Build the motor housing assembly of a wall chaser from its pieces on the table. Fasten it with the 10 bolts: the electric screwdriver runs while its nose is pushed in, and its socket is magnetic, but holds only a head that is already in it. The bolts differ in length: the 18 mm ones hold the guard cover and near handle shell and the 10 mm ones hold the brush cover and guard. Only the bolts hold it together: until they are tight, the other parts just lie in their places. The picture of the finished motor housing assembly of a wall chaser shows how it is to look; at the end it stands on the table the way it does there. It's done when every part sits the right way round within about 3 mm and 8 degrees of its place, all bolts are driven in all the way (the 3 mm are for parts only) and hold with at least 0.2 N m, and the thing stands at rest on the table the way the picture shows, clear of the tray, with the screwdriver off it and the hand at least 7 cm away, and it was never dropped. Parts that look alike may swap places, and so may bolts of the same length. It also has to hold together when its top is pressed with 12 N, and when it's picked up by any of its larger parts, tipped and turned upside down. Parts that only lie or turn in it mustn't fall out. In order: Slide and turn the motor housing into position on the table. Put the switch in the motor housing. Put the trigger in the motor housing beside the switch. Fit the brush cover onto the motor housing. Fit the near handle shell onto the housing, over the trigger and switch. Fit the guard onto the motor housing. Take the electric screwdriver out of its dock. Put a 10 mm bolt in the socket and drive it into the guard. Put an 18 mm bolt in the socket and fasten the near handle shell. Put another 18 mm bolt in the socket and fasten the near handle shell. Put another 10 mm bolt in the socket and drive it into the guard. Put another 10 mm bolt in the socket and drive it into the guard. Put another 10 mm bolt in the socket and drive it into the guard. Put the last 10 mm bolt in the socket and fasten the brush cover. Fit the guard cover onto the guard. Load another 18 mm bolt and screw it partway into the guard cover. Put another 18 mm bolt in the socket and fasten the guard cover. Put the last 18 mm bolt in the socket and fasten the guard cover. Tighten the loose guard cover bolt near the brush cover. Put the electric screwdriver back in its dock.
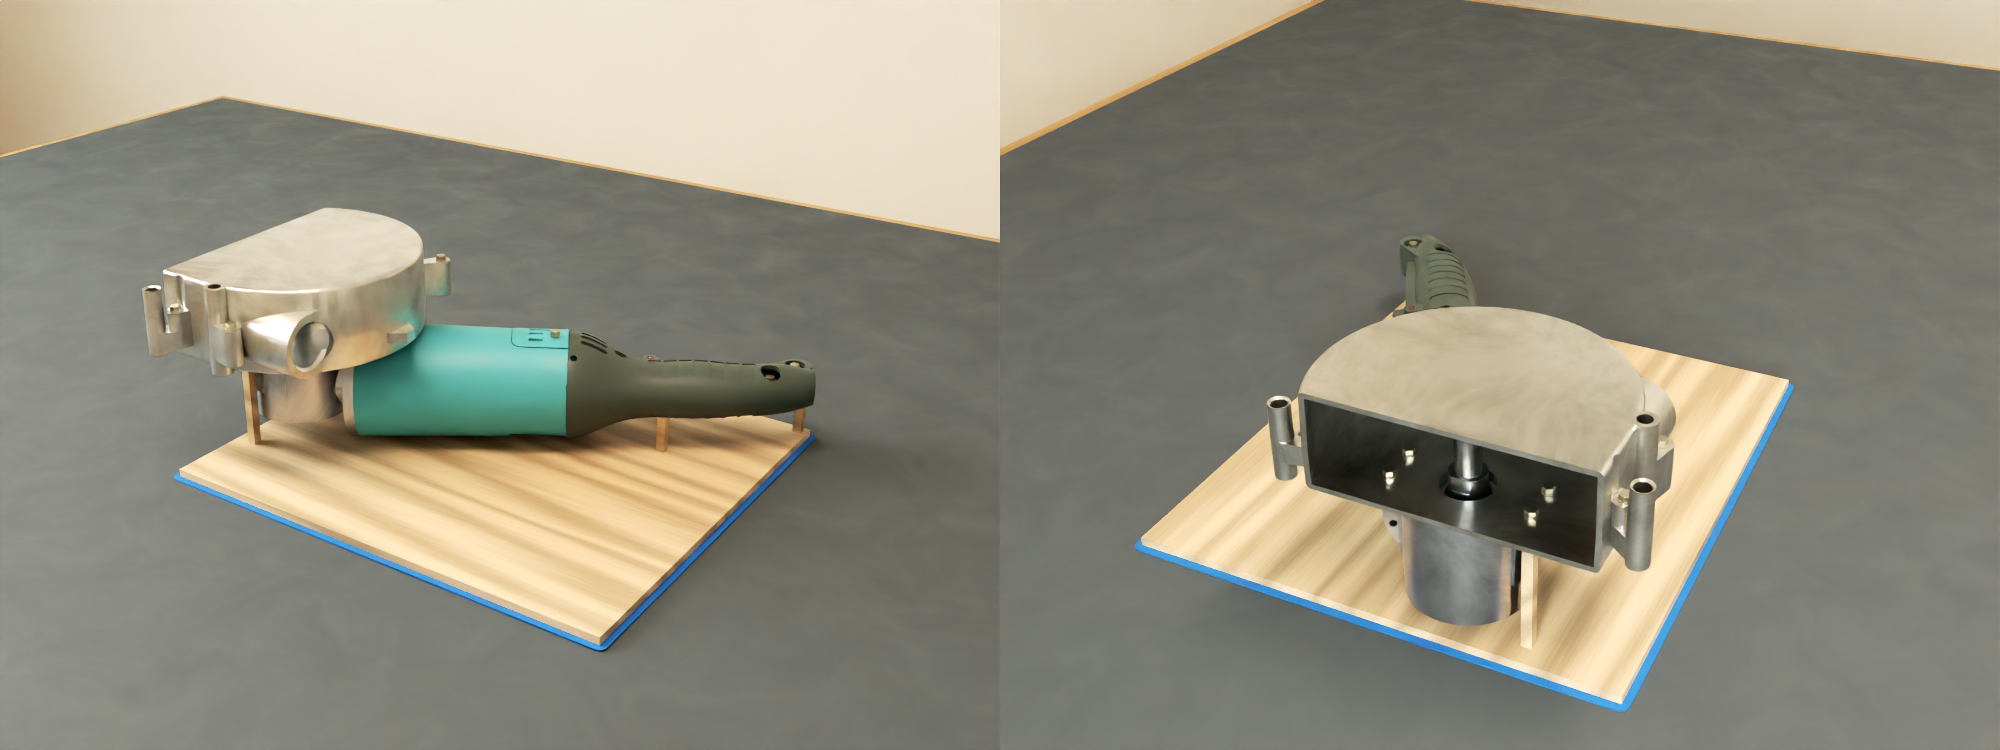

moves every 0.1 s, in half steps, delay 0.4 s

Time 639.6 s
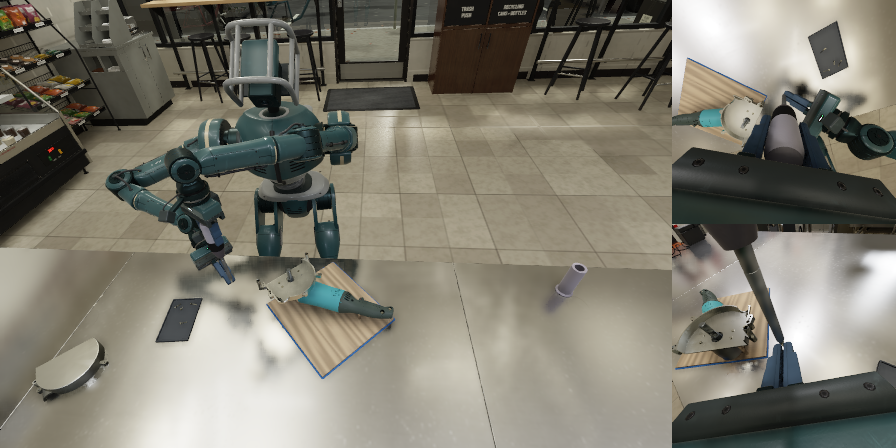C541 R414685398556555438426500432002e319643469 L415641398500600500421500561038e475600441

L501502502
hold
hold
L500498500
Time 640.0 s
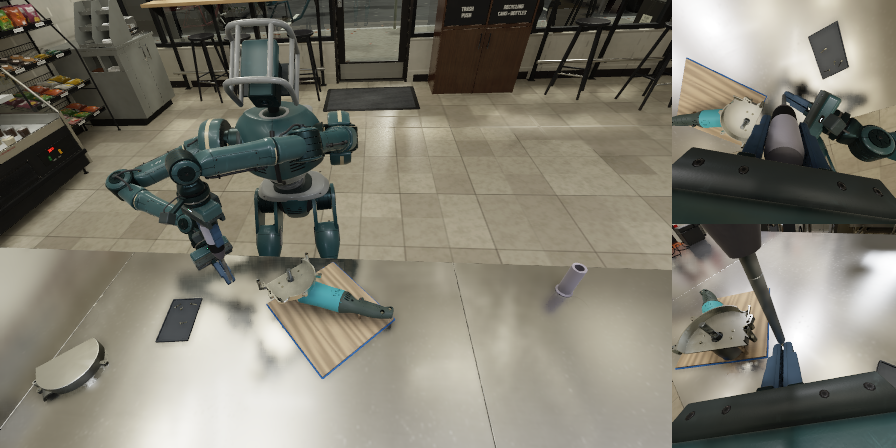C541 R414685398556555438426500432002e319643469 L415642398500600500421500561038e475600441

hold
hold
hold
hold
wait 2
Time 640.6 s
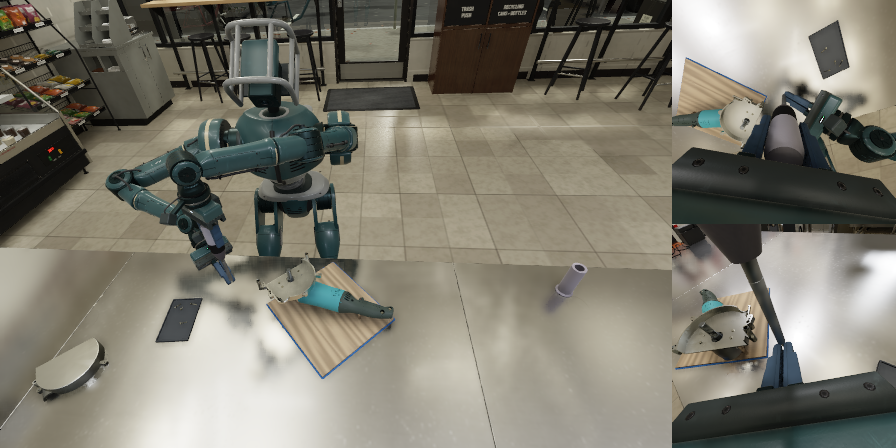C541 R414685398556555438426500432002e319643469 L415642398500600500421500561038e475600440

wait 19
R500500500500500500515
R500500500500500500510
hold
hold
R499500503
R496498506
R492492510 L500494500
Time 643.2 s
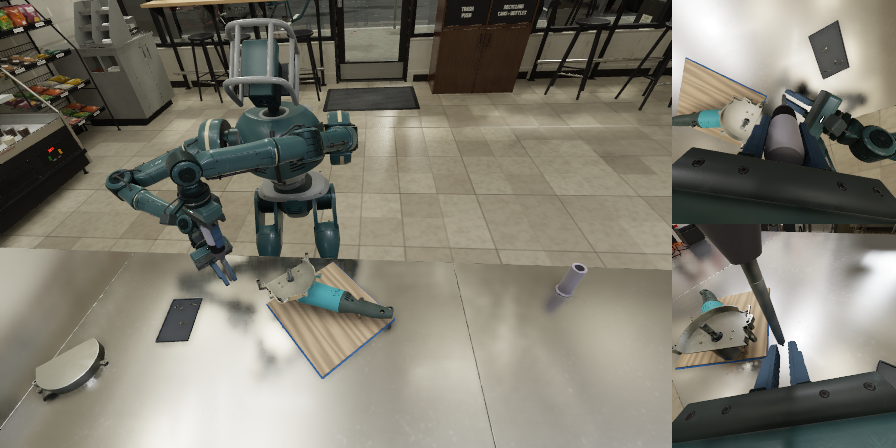C541 R414685398556555438426500432012e319643469 L415643398500600500421500561038e475600440

R487486515 L500490500
R479480521503500501500 L501484502
R467476524509502500500 L503474503
R455480523521504502500 L508466503
R446490516536508501500 L518458505
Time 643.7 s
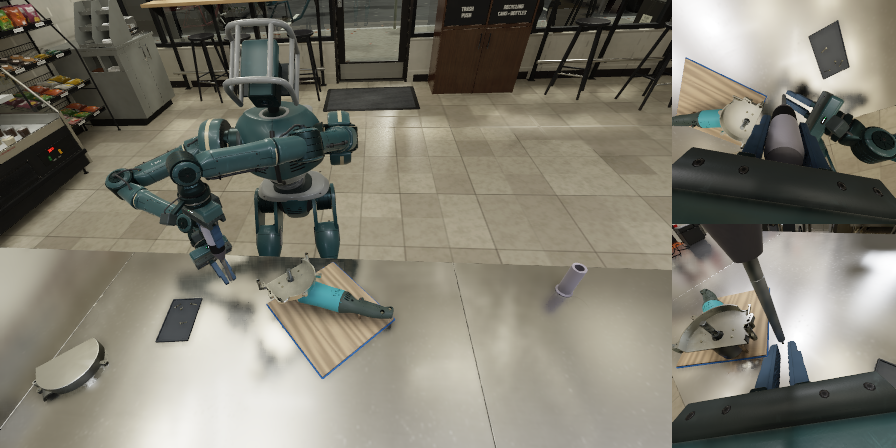C541 R413685399556555438426500432012e318643470 L415642397500600500421500561038e475600440

R440498508549512502500 L533456509
R436508501559516504500 L555458514
R439514497565518508503 L573466519
R441520496567520511500 L590480523
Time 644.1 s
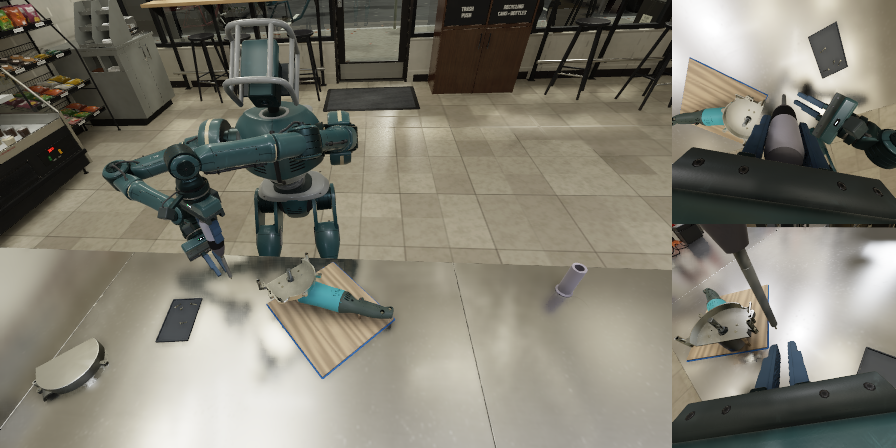C541 R406680403555560442425504434012e314638477 L415638398500600500421500561038e475599441

R440522494566524514500 L601494524
R439528493566526518495e530488440 L607508526
R440532490564528524500 L603520528e615506507
R445538490559528528500e543494430 L593536526
